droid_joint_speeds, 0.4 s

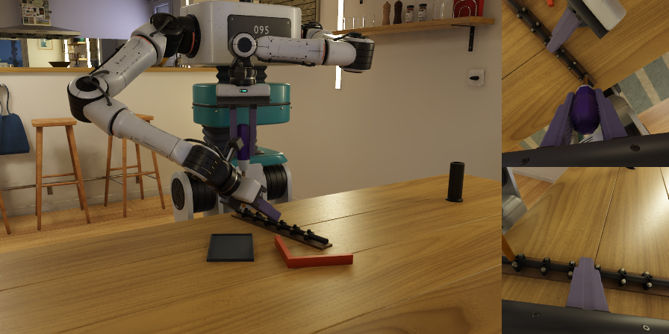R joints 41 52 -74 91 -61 52 -92, 371 -104 38, -13 79 -60, 99 17 0, 0. L joints 80 -11 -89 100 -99 94 86, 259 -123 179, 0 0 -100, -42 -91 0, 32. Torso joints 407. Base. Camera 1261 -707 379, -84 51 -20, 52 86 0

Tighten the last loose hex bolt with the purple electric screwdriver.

[0.00, 0.00, 0.00, 0.00, 0.00, 0.00, 0.00, 1.00, 0.00, 0.00, 0.00, 0.00, 0.00, 0.00, 0.00, 1.00, 0.000, 0.000, 0.000, 0.000]
